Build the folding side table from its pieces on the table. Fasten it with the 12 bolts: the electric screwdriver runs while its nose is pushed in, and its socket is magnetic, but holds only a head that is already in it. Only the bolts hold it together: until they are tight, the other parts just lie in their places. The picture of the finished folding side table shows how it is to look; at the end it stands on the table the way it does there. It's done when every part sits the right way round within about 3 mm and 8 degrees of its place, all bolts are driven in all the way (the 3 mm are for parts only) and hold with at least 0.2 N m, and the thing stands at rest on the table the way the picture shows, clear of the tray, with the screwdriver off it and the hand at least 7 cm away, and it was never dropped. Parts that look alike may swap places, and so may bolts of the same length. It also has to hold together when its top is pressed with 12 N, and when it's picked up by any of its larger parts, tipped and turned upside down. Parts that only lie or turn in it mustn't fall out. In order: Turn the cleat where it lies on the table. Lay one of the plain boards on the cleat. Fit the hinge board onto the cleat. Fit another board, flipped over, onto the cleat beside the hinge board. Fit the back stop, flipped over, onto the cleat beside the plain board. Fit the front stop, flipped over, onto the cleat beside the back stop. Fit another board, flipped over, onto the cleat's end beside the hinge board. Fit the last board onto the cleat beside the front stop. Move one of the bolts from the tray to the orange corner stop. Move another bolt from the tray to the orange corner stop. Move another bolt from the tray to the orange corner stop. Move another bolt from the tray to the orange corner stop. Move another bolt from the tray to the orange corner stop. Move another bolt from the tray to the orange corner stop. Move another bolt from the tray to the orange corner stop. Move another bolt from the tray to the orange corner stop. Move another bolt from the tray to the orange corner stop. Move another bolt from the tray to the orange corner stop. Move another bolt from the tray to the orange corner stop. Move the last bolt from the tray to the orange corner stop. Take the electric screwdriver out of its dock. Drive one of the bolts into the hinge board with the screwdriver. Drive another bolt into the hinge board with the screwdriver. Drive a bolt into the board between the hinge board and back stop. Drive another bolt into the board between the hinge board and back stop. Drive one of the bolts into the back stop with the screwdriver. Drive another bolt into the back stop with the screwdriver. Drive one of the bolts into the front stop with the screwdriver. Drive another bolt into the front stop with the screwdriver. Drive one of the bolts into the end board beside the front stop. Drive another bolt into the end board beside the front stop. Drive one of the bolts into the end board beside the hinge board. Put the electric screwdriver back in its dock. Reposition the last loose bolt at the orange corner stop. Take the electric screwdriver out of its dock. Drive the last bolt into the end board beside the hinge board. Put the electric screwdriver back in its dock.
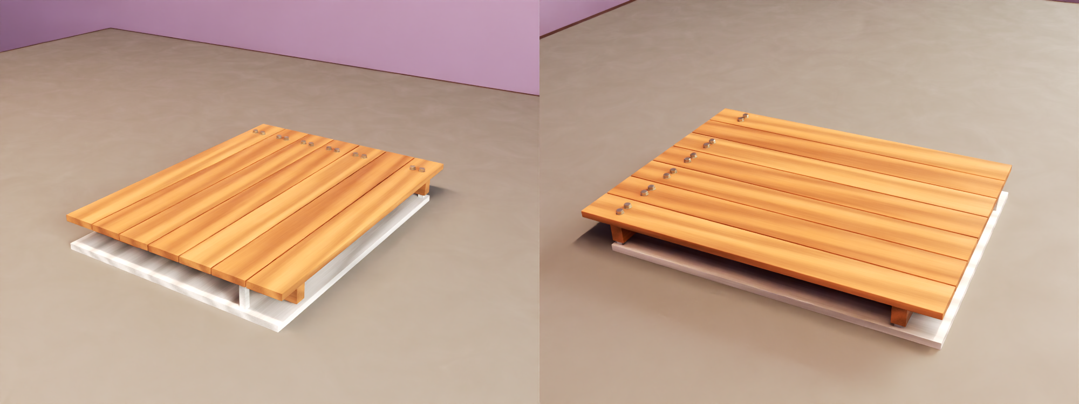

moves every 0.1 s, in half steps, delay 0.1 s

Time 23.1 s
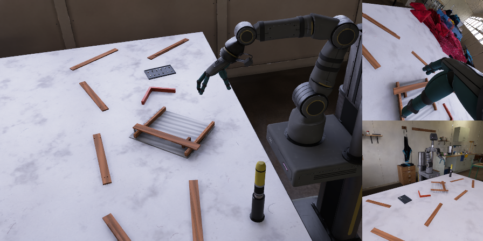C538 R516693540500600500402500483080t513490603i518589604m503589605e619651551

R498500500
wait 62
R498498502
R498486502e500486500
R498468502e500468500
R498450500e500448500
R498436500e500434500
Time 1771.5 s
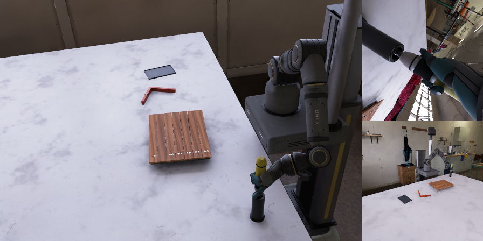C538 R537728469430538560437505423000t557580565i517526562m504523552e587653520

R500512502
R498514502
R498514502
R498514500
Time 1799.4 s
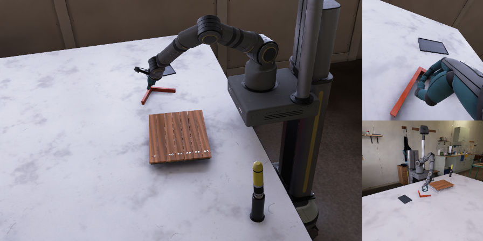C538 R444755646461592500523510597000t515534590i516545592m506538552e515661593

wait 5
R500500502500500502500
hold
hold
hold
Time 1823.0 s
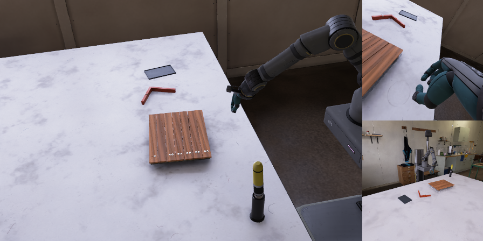C538 R536735567469594485497515599004t515527590i515552592m506536562e617643538

R531432432493450492500
R530432434495450492500
R530432436496450494500
R530434436496452494500
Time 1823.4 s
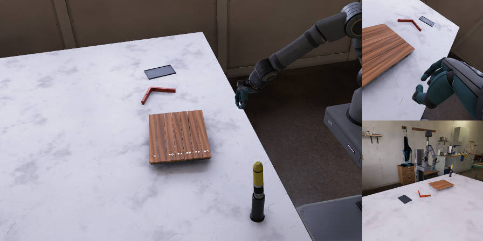C538 R540726558476594476475518595004t515527590i515552592m506536562e626637540

R530436438498452496500
R528440438498452496500
R528442438500450498500
R528444440500450500500
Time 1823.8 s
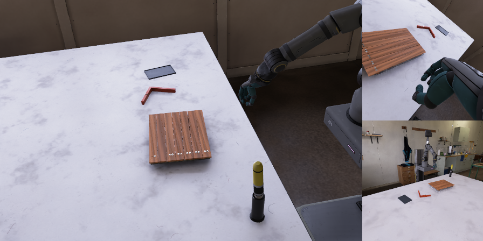C538 R545715546487594469449520584004t515527590i515552592m506536562e638632543

R530446442502450502500
R532448444502450502500
R532452444502450504500
R530452446504450506500
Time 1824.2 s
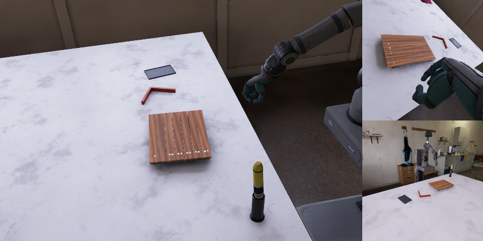C538 R550708538493594468431519569004t515527590i515552592m506536562e645630545

R528454446504450506500
R529456448507452508500
R527460450507452508500
R527464450507452510500
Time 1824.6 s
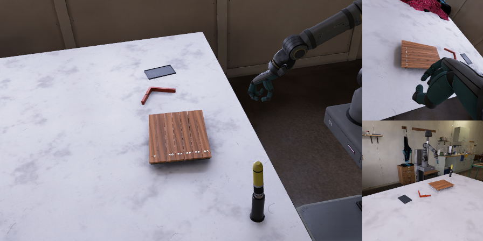C538 R555701530498595470414514549004t515527590i515552592m506536562e652629546

R525468450509452511500
R524472446509452513500
R524474446511454513500
R522476446511454515500
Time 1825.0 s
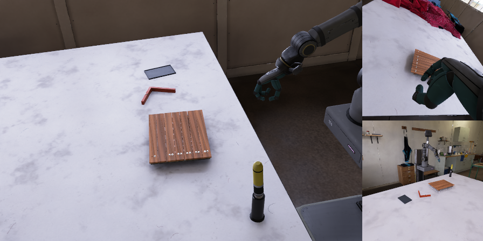C538 R560696521499597475403505523004t515527590i515552592m506536562e659629548

R521476448513454517500
R519478449513454517500
R519482449515456519500
R517484449515458519500
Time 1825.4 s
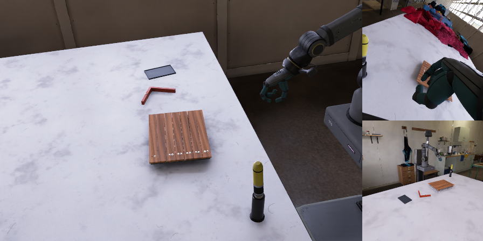C538 R562693514496598480400497502004t515527590i515552592m506536562e662629549

R515486449515458521500
R513488449517460521500
R513488449518460523500
R513488449520462523500
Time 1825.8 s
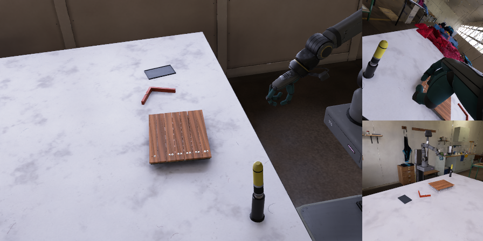C538 R565691506489599488403487479004t515527590i515552592m506536562e664629551

R515488451520464525500
R515490451520464525500
R515490451522466527500
R515490451524466526500
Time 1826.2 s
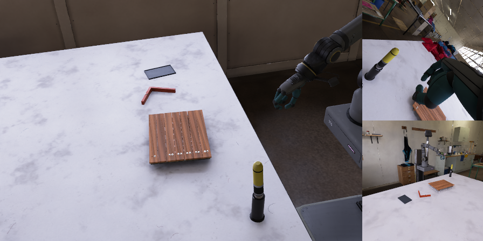C538 R567689499478597495411478459004t515527590i515552592m506536562e665630551

R515488453526466528500
R515488453526468528500
R515488455528468528500
R515492455528470528500
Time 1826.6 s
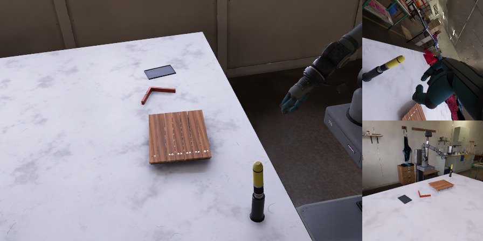C538 R569687491462592504426472439004t515527590i515552592m506536562e667630550

R515496457530472528500
R511506453530474530500
R505518450532474530500
R500532446532476528500
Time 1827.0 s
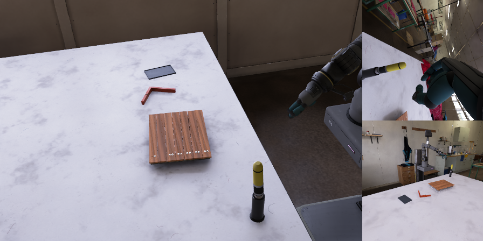C538 R570686485449585512438473426004t515527590i515552592m506536562e668630547

R496544444530478526500
R494550448526482522500e519520398
R493558458523484516500
R492562466521488513500e459500463
